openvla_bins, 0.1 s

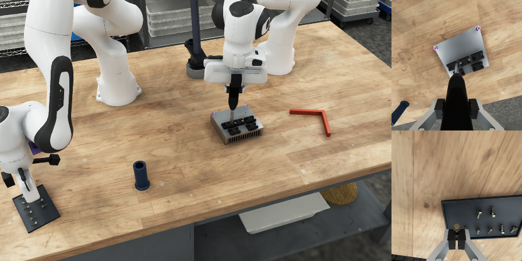R -505 170 1103, 0 74 68, 54 57 -62, 3. L 128 -137 1206, 0 73 68, 100 3 -3, 34. Camera 917, 0 -74 -68

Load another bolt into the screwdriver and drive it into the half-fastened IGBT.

128 128 128 128 128 128 17 128 128 128 128 128 128 0
